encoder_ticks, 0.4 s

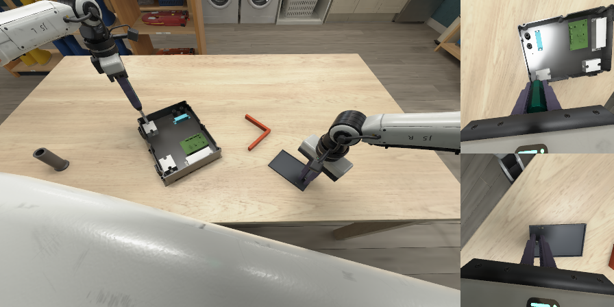R joints 95 31 -126 98 -90 56 -75, 442 -171 19, -1 0 -100, 64 77 -1, 11. L joints 87 59 -89 69 -90 88 -36, 526 459 155, 0 -1 -100, -72 -69 1, 29. Torso joints 369. Base. Camera 137 17 565, 53 13 -84, 24 -97 0
3128,2404,610,3165,1023,2686,1195,11,3038,2719,1034,2838,1020,3047,1641,29,369,0,0,2048

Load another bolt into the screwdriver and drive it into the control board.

3126,2406,610,3165,1020,2683,1191,4,3036,2720,1035,2844,1020,3047,1645,0,369,0,0,2048
